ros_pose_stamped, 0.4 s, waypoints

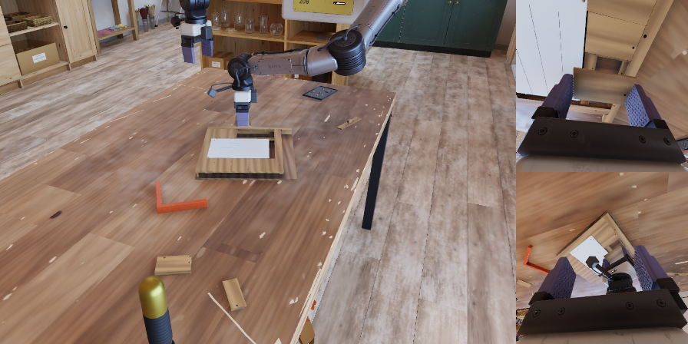R 394 -320 288, 0 0 -100, -99 13 0, 85. L 389 -169 94, 0 0 -100, -93 -38 0, 76. Base. Camera 1566 369 650, -79 -33 -51, -38 92 0
right_pose: {position: {x: 0.3942, y: -0.3202, z: 0.2875}, orientation: {x: -0.660, y: 0.752, z: 0.000, w: 0.003}}
right_gripper: {position: 0.0852}
left_pose: {position: {x: 0.3888, y: -0.1691, z: 0.0945}, orientation: {x: 0.830, y: -0.558, z: -0.002, w: 0.001}}
left_gripper: {position: 0.0761}
base: {forward: 0.0000, left: 0.0000, turn_left: 0.000}

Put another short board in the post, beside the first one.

right_pose: {position: {x: 0.3926, y: -0.3201, z: 0.2870}, orientation: {x: -0.660, y: 0.752, z: 0.000, w: 0.002}}
left_pose: {position: {x: 0.3867, y: -0.1689, z: 0.0941}, orientation: {x: 0.830, y: -0.558, z: -0.002, w: 0.001}}
left_gripper: {position: 0.0732}
base: {forward: 0.0043, left: -0.0007, turn_left: -0.007}
